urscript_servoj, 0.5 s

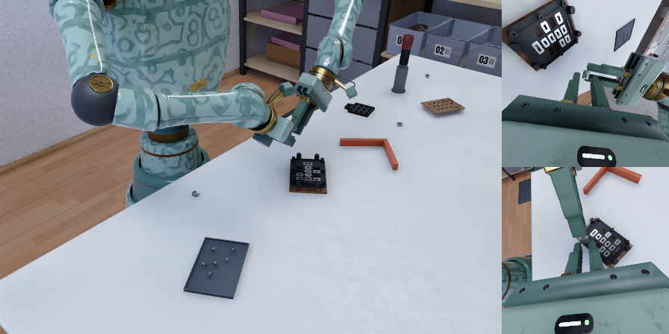R joints 67 31 -89 99 -106 46 -46, 431 22 870, 0 71 -70, 100 0 0, 13. L joints 84 44 -108 105 -82 34 33, 429 58 889, 0 -71 -71, 0 -71 71, 21. Torso joints 339. Base. Camera 1016 -773 1446, -55 62 -55, 75 66 0
servoj([1.1732, 0.5491, -1.5478, 1.7209, -1.8425, 0.7977, -0.7941]) # right
rq_move(224) # right
servoj([1.4626, 0.7595, -1.8783, 1.8387, -1.4231, 0.5926, 0.5828]) # left
rq_move(206) # left
set_torso([0.339])
set_base([0.000, 0.000, 0.0000])

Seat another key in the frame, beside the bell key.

servoj([1.1734, 0.5489, -1.5480, 1.7212, -1.8432, 0.7978, -0.7933]) # right
rq_move(232) # right
servoj([1.4532, 0.7231, -1.8865, 1.8129, -1.4408, 0.5758, 0.6211]) # left
rq_move(208) # left
